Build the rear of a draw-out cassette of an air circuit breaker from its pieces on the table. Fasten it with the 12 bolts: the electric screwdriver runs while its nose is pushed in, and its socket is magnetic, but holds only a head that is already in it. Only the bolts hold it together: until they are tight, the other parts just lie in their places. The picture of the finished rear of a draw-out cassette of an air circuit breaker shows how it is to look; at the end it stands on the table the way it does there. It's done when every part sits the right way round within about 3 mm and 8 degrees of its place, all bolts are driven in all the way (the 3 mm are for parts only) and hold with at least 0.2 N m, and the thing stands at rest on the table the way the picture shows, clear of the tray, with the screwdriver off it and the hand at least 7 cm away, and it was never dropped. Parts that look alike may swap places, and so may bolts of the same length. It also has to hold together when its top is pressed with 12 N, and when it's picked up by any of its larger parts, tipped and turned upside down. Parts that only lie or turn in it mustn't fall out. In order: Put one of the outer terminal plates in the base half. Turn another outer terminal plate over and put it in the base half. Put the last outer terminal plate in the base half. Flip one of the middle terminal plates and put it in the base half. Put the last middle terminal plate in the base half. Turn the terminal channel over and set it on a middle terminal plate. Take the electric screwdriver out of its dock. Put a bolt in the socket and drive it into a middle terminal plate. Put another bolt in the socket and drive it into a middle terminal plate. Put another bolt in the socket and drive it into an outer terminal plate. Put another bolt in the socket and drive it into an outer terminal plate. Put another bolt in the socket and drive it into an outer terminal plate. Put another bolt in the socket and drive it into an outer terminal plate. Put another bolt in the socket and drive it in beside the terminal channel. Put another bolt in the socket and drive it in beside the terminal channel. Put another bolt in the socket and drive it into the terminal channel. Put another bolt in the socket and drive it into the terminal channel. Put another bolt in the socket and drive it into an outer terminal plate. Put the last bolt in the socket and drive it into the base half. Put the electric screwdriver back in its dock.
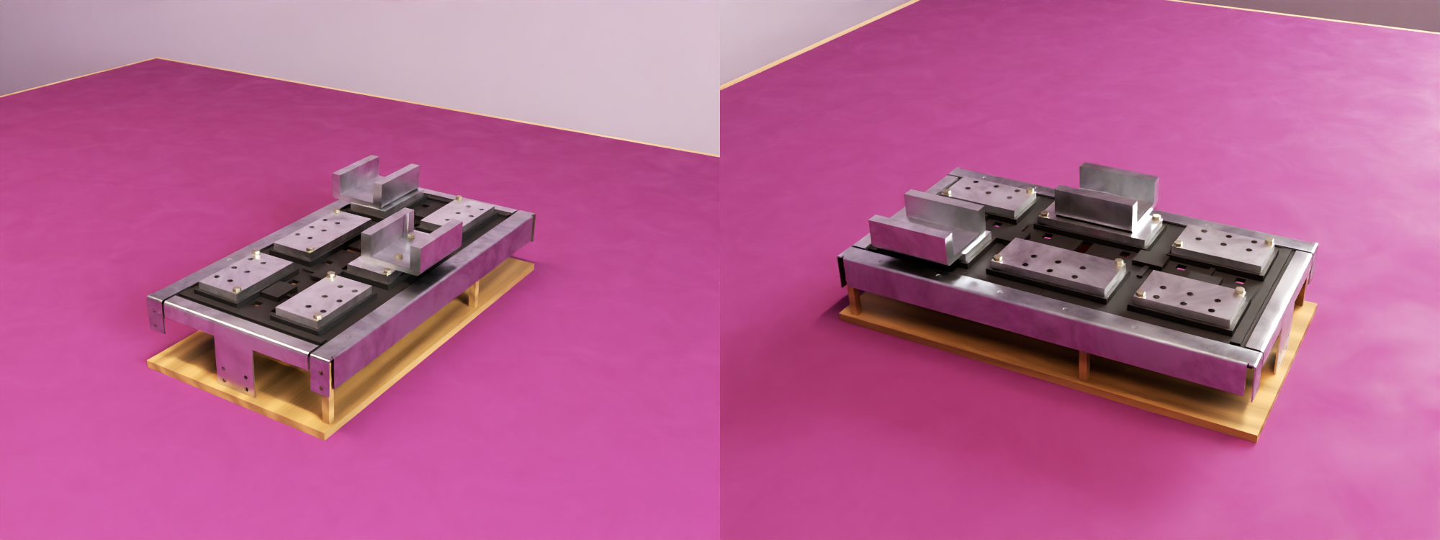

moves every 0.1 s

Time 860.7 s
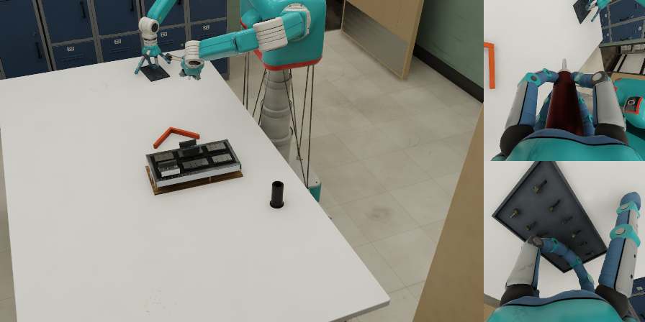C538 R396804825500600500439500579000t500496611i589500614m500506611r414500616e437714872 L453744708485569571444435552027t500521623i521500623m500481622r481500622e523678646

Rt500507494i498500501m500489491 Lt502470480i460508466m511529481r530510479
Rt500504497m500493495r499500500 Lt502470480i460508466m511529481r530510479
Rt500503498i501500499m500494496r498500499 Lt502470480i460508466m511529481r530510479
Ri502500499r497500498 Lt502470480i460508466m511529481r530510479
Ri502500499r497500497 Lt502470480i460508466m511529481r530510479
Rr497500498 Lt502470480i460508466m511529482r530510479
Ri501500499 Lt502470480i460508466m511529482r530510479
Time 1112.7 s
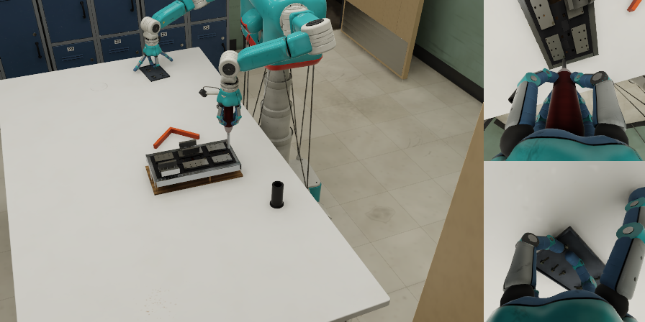C538 R395807834496600504555506416008t500490610i596500609m500511610r405500609e449738880 L489754639498600501428498569026t500521622i520500622m500481622r481500622e559678641

Rt500504501 Lt502470480i460508467m510530479r528511482
R501502501t500504501m500496501 Lt502470480i460508467m510530479r528511482
Rt500504501m500496501 Lt502470480i460508467m510530480r528511482
Rt500501500m500499500 Lt502470480i460508467m510530480r528511482
Rt500502498i498500502m500496497r500500499 Lt502470480i460508467m510530479r528511482
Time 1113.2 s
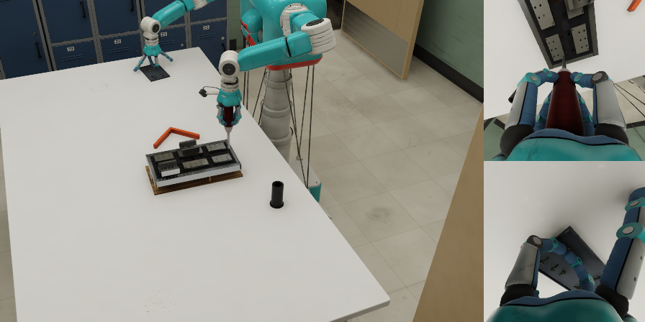C538 R395807834497600504555505416000t500495611i596500609m500506611r405500610e449738880 L490754639498600501428498569026t500521622i520500622m500481622r481500622e559678641

Rt500504497m500494496r501500500 Lt502470480i460508467m510530479r528511482
Ri497500503 Lt502470480i460508467m510530479r528511482
Ri497500503r499500499 Lt502470480i460508467m510530480r528511482
Lt502470480i460508467m510530480r528511482
Ri499500500r498500498 Lt502470480i460508467m510530479r528511482
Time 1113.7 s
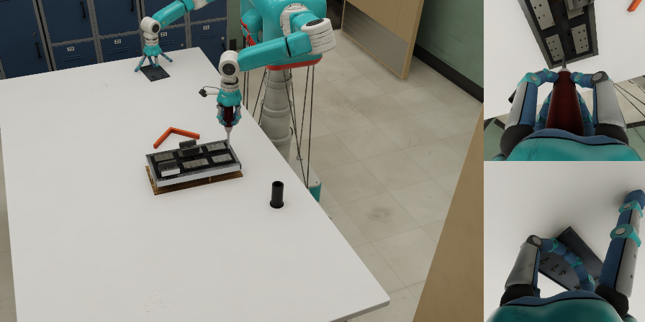C538 R395807834497600504555505416000t500495610i593500612m500506610r409500613e449738880 L489754639498600501428498569026t500521622i520500622m500481622r481500622e559678641

Rt500503498 Lt502470480i460508467m510530479r528511482
R501500501 Lt502470480i460508467m510530479r528511482
R501498501 Lt502470480i460508467m510530480r528511482
R501495501 Lt502470480i460508467m510530480r528511482
R500492500t500504498 Lt502470480i460508467m510530479r528511482
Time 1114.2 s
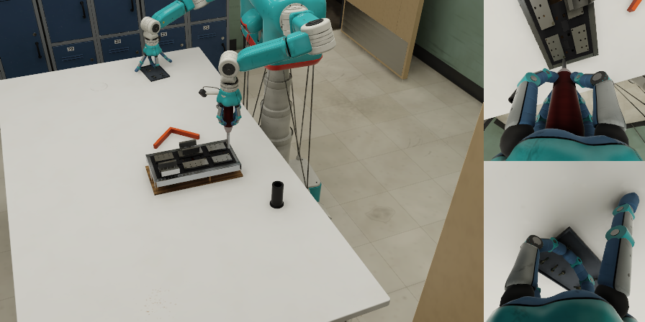C538 R395807834497600504555505416000t500495611i590500614m500506610r411500614e449738880 L489754639498600501428498569026t500521622i520500622m500481622r481500622e559678641

R500491500t500504497m500493495 Lt502470480i460508467m510530479r528511482
R501492500t500505497i503500498r497500498 Lt502470480i460508467m510530479r528511482
R501494501t500505496m500492494 Lt502470480i460508467m510530480r528511482
Rm500491493 Lt502470480i460508467m510530480r528511482
Rt500506495i501500499m500490492r499500499 Lt502470480i460508467m510530479r528511482
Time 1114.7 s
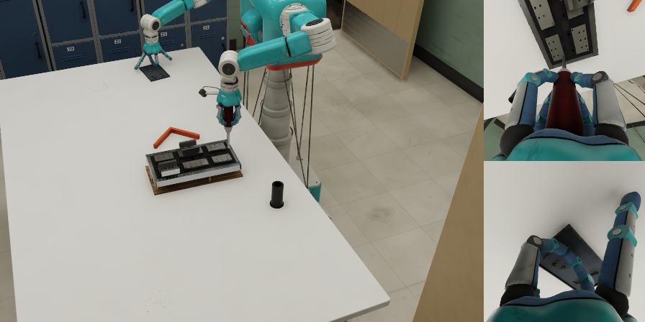C538 R396804834497600504555505416000t500495611i591500613m500506611r409500613e449737881 L489754639498600501428498569026t500521622i520500622m500481622r481500622e559678641

Rm500489492 Lt502470480i460508467m510530479r528511482
Rt500507495m500489491 Lt502470480i460508467m510530479r528511482
Rt500504497m500492494 Lt502470480i460508467m510530480r528511482
Rt500503498m500495496 Lt502470480i460508467m510530480r528511482
Ri503500497r497500497 Lt502470480i460508467m510530479r528511482
Ri504500497r496500497 Lt502470480i460508467m510530479r528511482
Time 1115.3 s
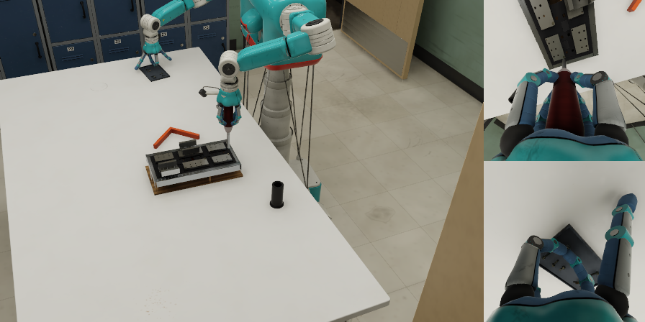C538 R395804834497600504555505416000t500496610i589500615m500505611r411500615e449737881 L489754639498600501428498569026t500521622i520500622m500481622r481500622e559678641

Lt502470480i460508467m510530479r528511482
Lt502470480i460508467m510530480r528511482
Lt502470480i460508467m510530480r528511482
Rt500502499 Lt502470480i460508467m510530479r528511482
Lt502470480i460508467m510530479r528511482
Lt502470480i460508467m510530479r528511482
Lt502470480i460508467m510530480r528511482
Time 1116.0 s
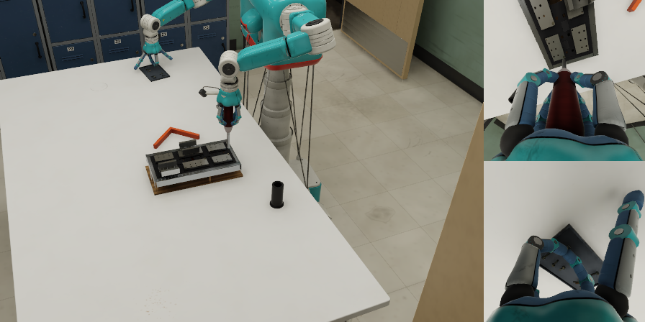C538 R396804834497600504555505416000t500496610i593500612m500505610r407500612e449737881 L489754639498600501428498569026t500521622i520500622m500481622r481500622e559678641

Lt502470480i460508467m510530480r528511482
Lt502470480i460508467m510530479r528511482
Rm500494496 Lt502470480i460508467m510530479r528511482
Lt502470480i460508467m510530479r528511482
Lt502470480i460508467m510530480r528511482
Rt500502499 Lt502470480i460508467m510530480r528511482
Lt502470480i460508467m510530479r528511482
Lt502470480i460508467m510530479r528511482
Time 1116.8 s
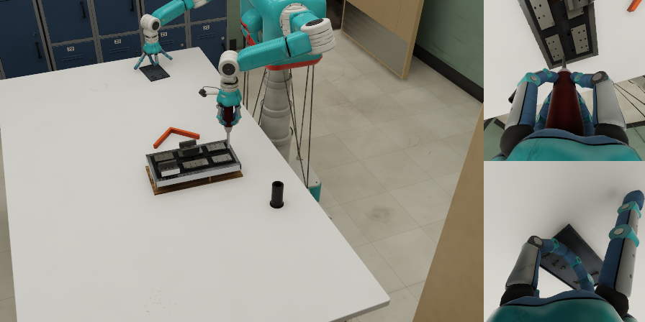C538 R396804834497600504555505416000t500496611i593500612m500505611r407500612e449737881 L489754639498600501428498569026t500521622i520500622m500481622r481500622e559678641

Lt502470480i460508467m510530479r528511482
Lt502470480i460508467m510530480r528511482
Lt502470480i460508467m510530480r528511482
Rm500495497 Lt502470480i460508467m510530479r528511482
Rt500503498 Lt502470480i460508467m510530479r528511482
Lt502470480i460508467m510530479r528511482
Rm500495496 Lt502470480i460508467m510530480r528511482
Lt502470480i460508467m510530480r528511482
Lt502470480i460508467m510530479r528511482
Lt502470480i460508467m510530479r528511482
Lt502470480i460508467m510530479r528511482
Lt502470480i460508467m510530480r528511482
Rt500504497 Lt502470480i460508467m510530480r528511482
Rm500494495 Lt502470480i460508467m510530479r528511482
Rt500505496m500493494 Lt502470480i460508467m510530479r528511482
Rt500506496m500492494 Lt502470480i460508468m510530480r528511482
Ri499500500m500491493r501500500 Lt502470480i460508467m510530480r528511482
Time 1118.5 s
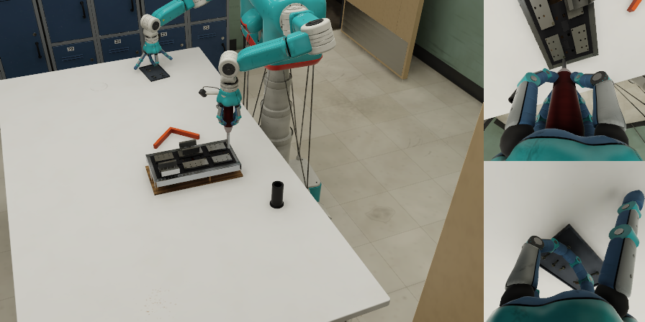C538 R396804834497600504555505416000t500496611i593500612m500504611r407500612e449737881 L489754639498600501428498569026t500521622i520500622m500481622r481500622e559678641

Rt500507495i499500501m500490492r501500501 Lt502470480i460508467m510530479r528511482
Rt500506495m500491493 Lt502470480i460508467m510530479r528511482
Rt500504497i497500502m500494496r503500502 Lt502470480i460508468m510530480r528511482
Ri500500499r500500499 Lt502470480i460508468m510530480r528511482
Ri501500499m500494495r499500499 Lt502470480i460508467m510530480r528511482
Rt500505496i499500500m500493494r501500500 Lt502470480i460508467m510530479r528511482
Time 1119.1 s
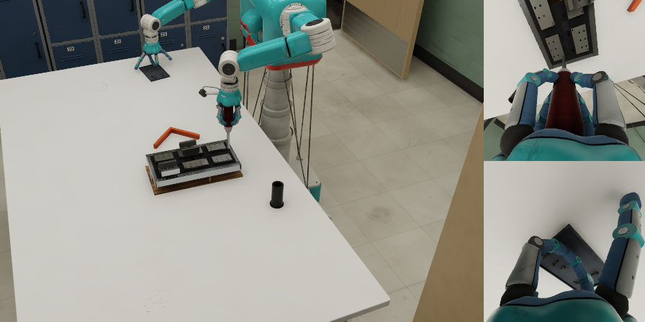C538 R396804834497600504555505416000t500496611i591500613m500505611r409500613e449737881 L489754639498600501428498569026t500521622i520500622m500481622r481500622e559678641

Rm500492494 Lt502470480i460508467m510530479r528511482
Rt500506495m500491493 Lt502470480i460508468m510530480r528511482
Ri499500501m500490492r501500501 Lt502470480i460508468m510530480r528511482
Rt500507495 Lt502470480i460508467m510530480r528511482
Rt500507494i499500501m500489491r501500501 Lt502470480i460508467m510530479r528511482
Rt500505496m500492494 Lt502470480i460508467m510530479r528511482
Rt500503498i501500500m500495497r499500500 Lt502470480i460508468m510530480r528511482
Lt502470480i460508468m510530480r528511482
Ri501500499r499500499 Lt502470480i460508467m510530480r528511482
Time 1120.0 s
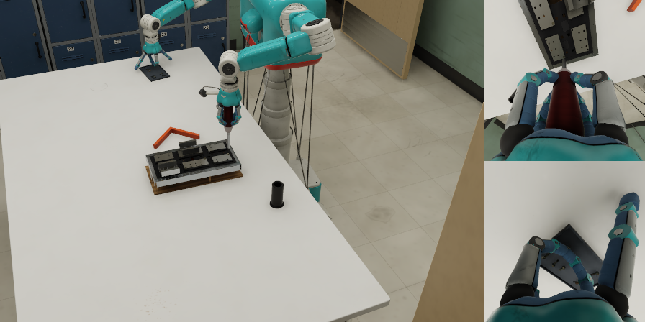C538 R396804834497600504555505416000t500497611i590500614m500504611r410500614e449737881 L489754639498600501428498569026t500521622i520500622m500481622r481500622e559678641

Ri502500498m500495496r498500498 Lt502470480i460508467m510530479r528511482
Rt500503497i503500498r497500498 Lt502470480i460508467m510530479r528511482
Lt502470480i460508468m510530480r528511482
Lt502470480i460508468m510530480r528511482
Lt502470480i460508467m510530480r528511482
Lt502470480i460508467m510530479r528511482
Lt502470480i460508467m510530479r528511482
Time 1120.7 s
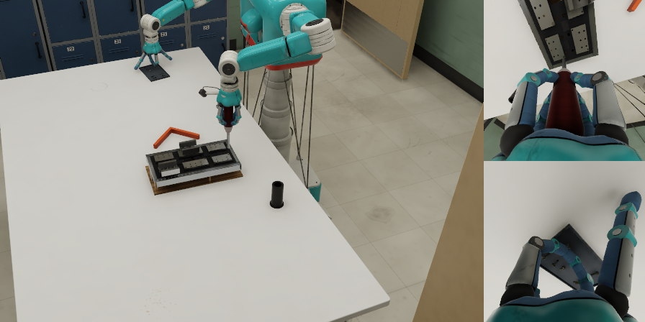C538 R396804834497600504555505416000t500497611i591500613m500504611r409500613e449737881 L489754639498600501428498569026t500521622i520500622m500481622r481500622e559678641

Lt502470480i460508468m510530480r528511482
Lt502470480i460508468m510530480r528511482
R500496500 Lt502470480i460508467m510530480r528511482
R501492500 Lt502470480i460508467m510530479r528511482
R501490500i501500499r499500499 Lt502470480i460508467m510530479r528511482
R501490500 Lt502470480i460508468m510530480r528511482
R501492500i499500500r501500500 Lt502470480i460508468m510530480r528511482
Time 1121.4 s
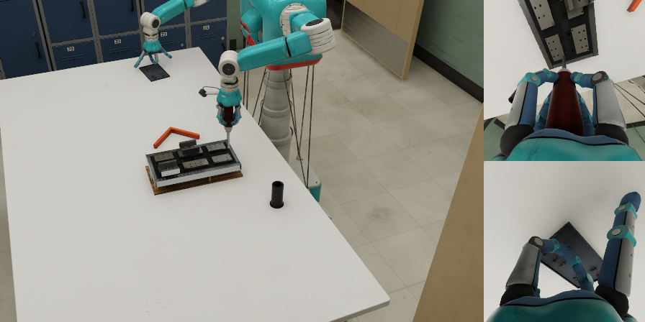C538 R396801834497600504555505416000t500497611i591500613m500504611r409500613e449735882 L489754639498600501428498569026t500521622i520500622m500481622r481500622e559678641

Lt502470480i460508468m510530480r528511482
Ri499500500r501500500 Lt502470480i460508467m510530479r528511482
Lt502470480i460508467m510530479r528511482
Ri501500499m500496497r499500499 Lt502470480i460508468m510530480r528511482
Rt500503498 Lt502470480i460508468m510530480r528511482
Lt502470480i460508468m510530480r528511482
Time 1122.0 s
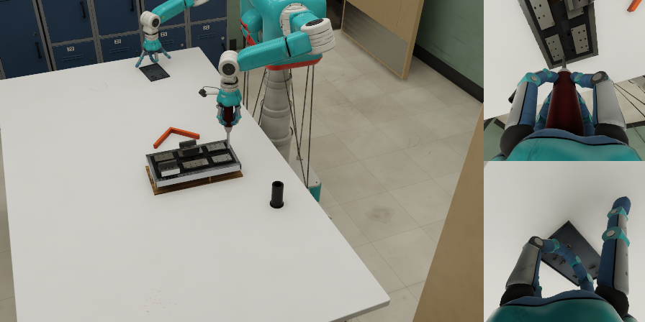C538 R396800834497600504555505416000t500497611i584500618m500504611r416500618e449735882 L489754639498600501428498569026t500521622i520500622m500481622r481500622e559678641

Lt502470480i460508467m510530479r528511482
Lt502470480i460508467m510530479r528511482
Lt502470480i460508468m510530480r528511482
Ri505500497r495500497 Lt502470480i460508468m510530480r528511482
L501496500t502470480i460508468m510530480r528511482
R501497499500498500500 L500494500t502470480i460508467m510530479r528511482
R502495497499496500500 L500491501t502470480i460508467m510530479r528511482
R505493495498492501500 L499486504501501500500t502470480i460508468m510530480r528511482
R507492493497489501500 L498483508502502500500t502470480i460508468m510530480r528511482
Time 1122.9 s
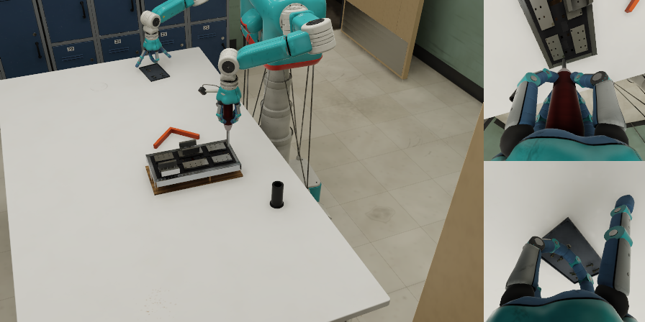C538 R396799833496600503560504420000t500497611i587500616m500504611r413500616e449735883 L489752640498600501428498570026t500521622i520500622m500481622r481500622e560677642

R508490491496485500500t500502498 L495483515504503501500t502470480i460508468m510530480r528511482
R508489490496483500500 L491485523507505501500t502470480i460508467m510530479r528511482
R508488489496483501500 L487490531509507501500t502470480i460508467m510530479r528511482
R509488489495483501500 L484495538511508501500t502470480i460508467m510530480r528511482
R509488489495483500500 L483497541512508502500t502470480i460508468m510530480r528511482
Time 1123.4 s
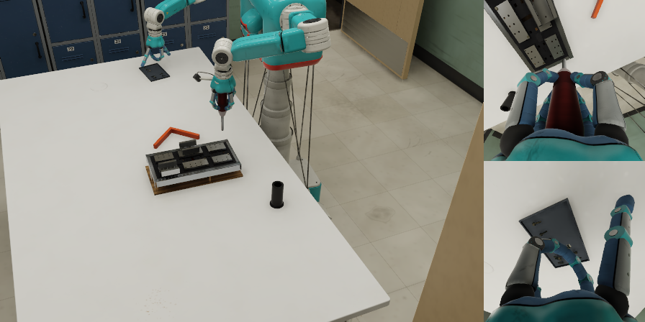C538 R401794827496600494581500442000t500497611i587500616m500504611r413500616e449733886 L483747654498599515436487576026t500521622i520500622m500481622r481500622e555677641

R509489489496482501500 L483497541512508503500t502470480i460508468m510530480r528511482
R508489488496482502500 L483498541512509503500t502470480i460508467m510530479r528511482
R509490488496483502500m500497498 L483498542513509503500t502470480i460508467m510530479r528511482e478501500
R508490489495483502500 L483499542513508504500t502470480i460508467m510530480r528511482
R509490489495483503500 L482498542512508505500t502470480i460508468m510530480r528511482
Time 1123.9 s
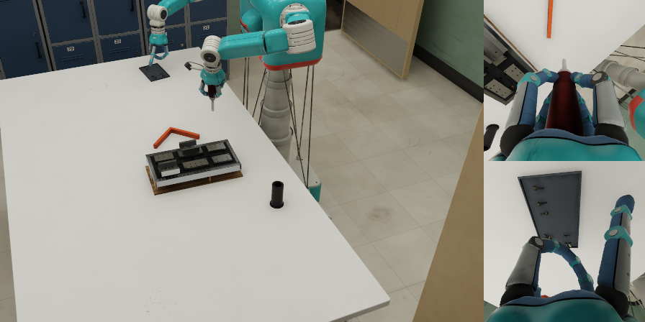C538 R405789820496599484596499472000t500497611i587500616m500504611r413500616e449732887 L473747678496592538450465579026t500521622i520500622m500481622r481500622e543678641

R509491488496483503500 L482499543512508505500t502470480i460508468m510530480r528511482
R510491488496483503500 L482498543512508505500t502470480i460508467m510530479r528511482
R509491487495483503500 L483498542512508505500t502470480i460508467m510530479r528511482
R509491488495483504500 L483498542512507506500t502470480i460508467m510530480r528511482e474508504
R509492489496483505500 L483498542512507506500t502470480i460508467m510530480r528511482
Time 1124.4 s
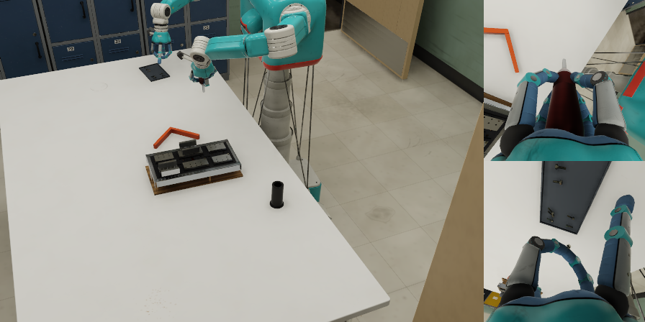C538 R410785813497597475600505504000t500497611i587500616m500504611r413500616e450731888 L463747702496581559466444575026t500521622i520500622m500481622r481500622e529683642

R509492489496483505500 L483498541512507506500t502470480i460508468m510530480r528511482
R509493488495484505500 L485500538511505506500t502470480i460508468m510530480r528511482
R510493488495484505500 L486500533509504505500t502470480i460508467m510530479r528511482
R510493489496484505500 L490501526506503504500t502470480i460508467m510530479r528511482
R510493489496483505500 L495502519504502503500t502470480i460508467m510530480r528511482
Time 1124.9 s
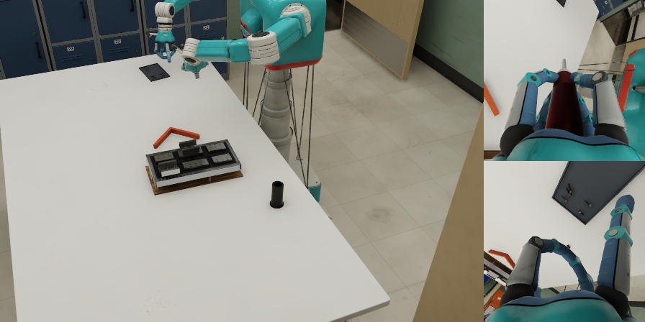C538 R414782806496594467593516534000t500497611i587500616m500504611r413500616e450731888 L455748721495569573479428566026t500521622i520500622m500481622r481500622e517691646

R510493487495483506500 L499502511t502470480i460508468m510530480r528511482
R510494487495484507500 L500501505t502470480i460508468m510530480r528511482
R509495488495485507500 Lt502470480i460508467m510530479r528511482
R509495489496484507500 Lt502470480i460508467m510530479r528511482
R509494488496484507500 Lt502470480i460508467m510530480r528511482
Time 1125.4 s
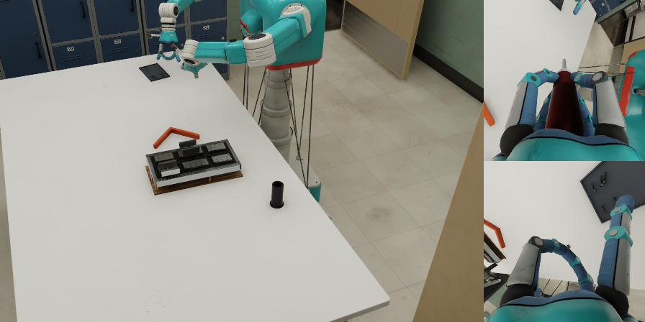C538 R419780799497591458575530558000t500497611i587500616m500504611r413500616e450732888 L454749724495567574480427565026t500521622i520500622m500481622r481500622e515692646

R509493488495485508500 Lt502470480i460508467m510530480r528511482
R509494488495485508500 Lt502470480i460508468m510530480r528511482
R509495489496484508500 Lt502470480i460508467m510530479r528511482
R510495488496484508500 Lt502470480i460508467m510530479r528511482
R510495488495485508500 Lt502470480i460508467m510530480r528511482
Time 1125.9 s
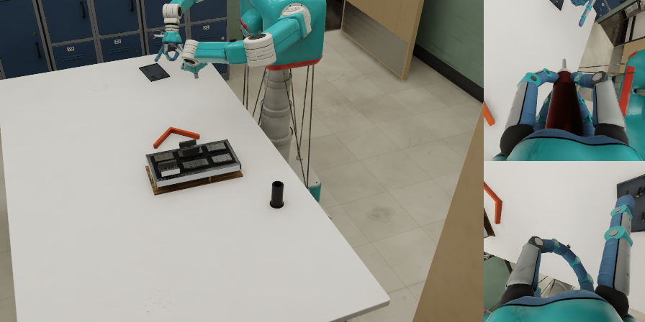C538 R423778792497586450550545574000t500497611i587500616m500504611r413500616e450733887 L454749724495567574480427565026t500521622i520500622m500481622r481500622e515692646

R509496488495486509500 Lt502470480i460508467m510530480r528511482
R509496489495486510500 Lt502470480i460508468m510530480r528511482
R509496489495486510500 Lt502470480i460508467m510530479r528511482
R508495489496486510500 Lt502470480i460508467m510530479r528511482
R508495488496486510500 Lt502470480i460508467m510530480r528511482
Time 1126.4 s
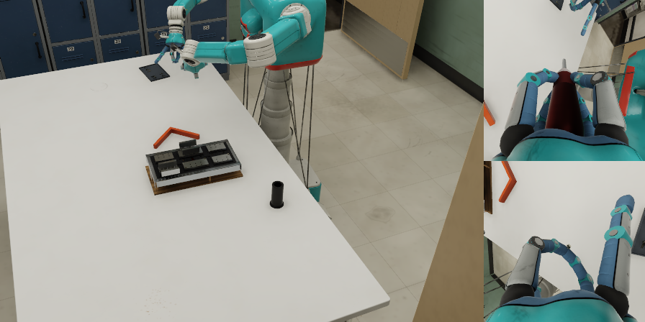C538 R428776786497581442519558579000t500497611i587500616m500504611r413500616e450734886 L454749724495567574480427565026t500521622i520500622m500481622r481500622e515692646

R508496487495486510500 Lt502470480i460508467m510530480r528511482
R509497488495486511500 Lt502470480i460508468m510530480r528511482
R510497488495486511500 Lt502470480i460508467m510530479r528511482
R510497488496487511500 Lt502470480i460508467m510530479r528511482
R510497488496487512500 Lt502470480i460508467m510530480r528511482
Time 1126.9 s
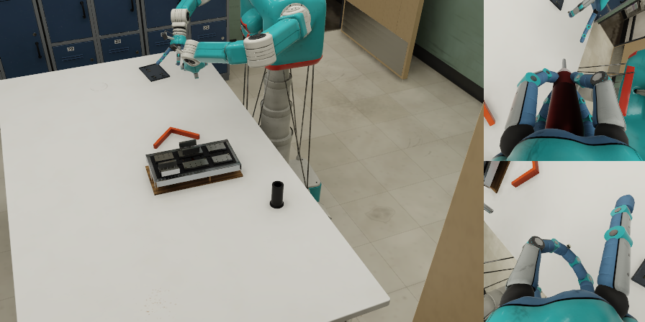C538 R432775778497575434486565575000t500497611i587500616m500504611r413500616e450736884 L454749724495567574480427565026t500521622i520500622m500481622r481500622e515692646

R510497488495487512500 Lt502470480i460508467m510530480r528511482
R509497488495488512500 Lt502470480i460508467m510530480r528511482
R509497488495488512500 Lt502470480i460508467m510530479r528511482
R509497488496487512500 Lt502470480i460508467m510530479r528511482
R509497489496488512500 Lt502470480i460508467m510530480r528511482
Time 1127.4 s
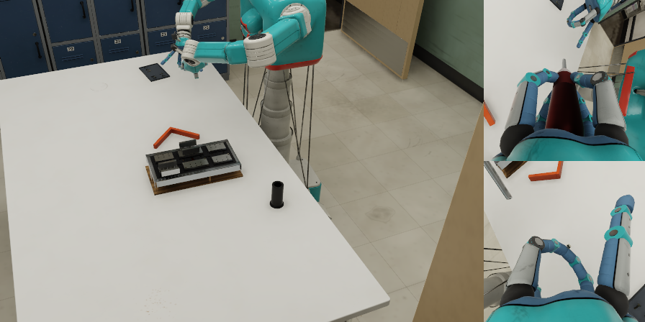C538 R437774771497569427454564562000t500497611i587500616m500504611r413500616e450738882 L454749724495567574480427565026t500521622i520500622m500481622r481500622e515692646

R509498489495489513500 Lt502470480i460508467m510530480r528511482
R509499489495489513500 Lt502470480i460508467m510530480r528511482
R509498489495489513500 Lt502470480i460508467m510530479r528511482
R509498489496489514500 Lt502470480i460508467m510530479r528511482
R510498489496489514500 Lt502470480i460508467m510530480r528511482
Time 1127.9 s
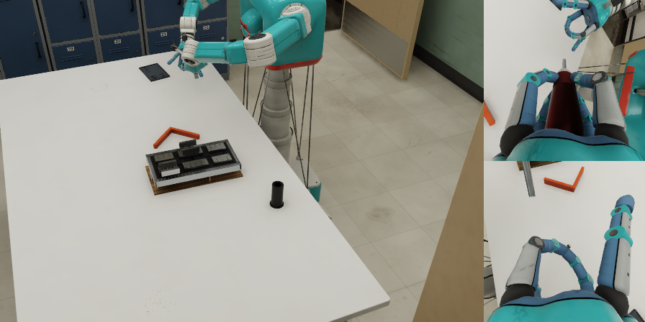C538 R441774765497562421428553544000t500497611i587500616m500504611r413500616e450740879 L454749724495567574480427565026t500521622i520500622m500481622r481500622e515692646

R510498489495489514500e497499494 Lt502470480i460508467m510530480r528511482
R510498488495489514500 Lt502470480i460508467m510530480r528511482
R509498488495490514500 Lt502470480i460508467m510530479r528511482
R509499488496491514500 Lt502470480i460508467m510530479r528511482
R509499488496491514500 Lt502470480i460508467m510530480r528511482
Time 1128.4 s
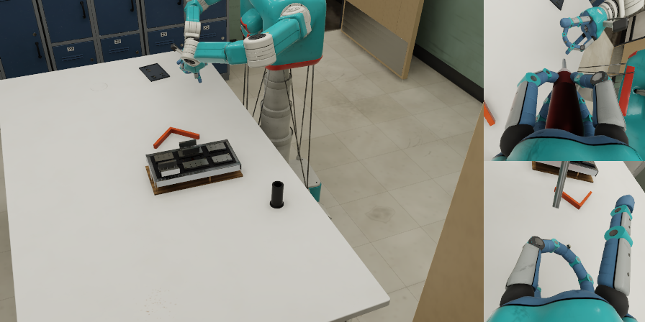C538 R446774758498554416409534524000t500497611i587500616m500504611r413500616e449741875 L454749724495567574480427565026t500521622i520500622m500481622r481500622e515692646

R509498487495491515500 Lt502470480i460508467m510530480r528511482
R508499488495491515500 Lt502470480i460508467m510530480r528511482
R508498489495492515500 Lt502470480i460508467m510530479r528511482
R508497490496492513500 Lt502470480i460508467m510530479r528511482
R508498491497493511500 Lt502470480i460508467m510530480r528511482
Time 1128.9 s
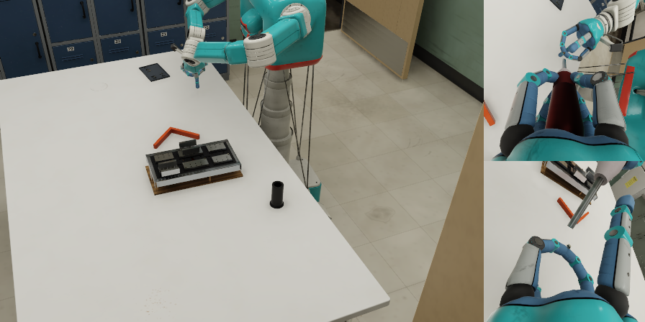C538 R450774751498546411401509507000t500497611i587500616m500504611r413500616e449743871 L454749724495567574480427565026t500521622i520500622m500481622r481500622e515692646

R506498493497496508500 Lt502470480i460508467m510530480r528511482
R504499497498498505500 Lt502470480i460508467m510530480r528511482
R502498499 Lt502470480i460508467m510530480r528511482
R501498500500499501500 Lt502470480i460508467m510530479r528511482
R501498500 Lt502470480i460508467m510530479r528511482
